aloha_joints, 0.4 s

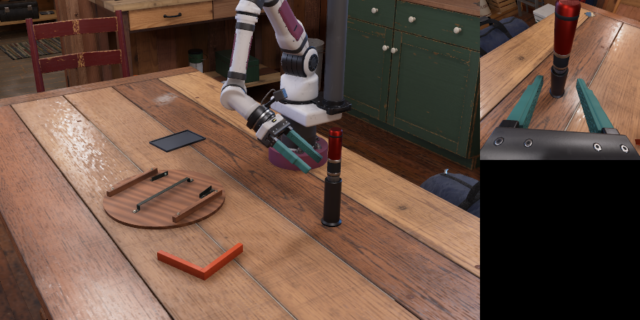R joints -23 31 131 53 72 1, 172 293 903, -42 73 -54, 87 50 0, 56. Camera 964 1347 1509, -45 -79 -41, -86 50 -2
[-0.402, 0.544, 2.280, 0.917, 1.254, 0.011, 0.70]

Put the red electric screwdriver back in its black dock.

[-0.351, 0.548, 2.267, 0.854, 1.272, 0.012, 0.70]
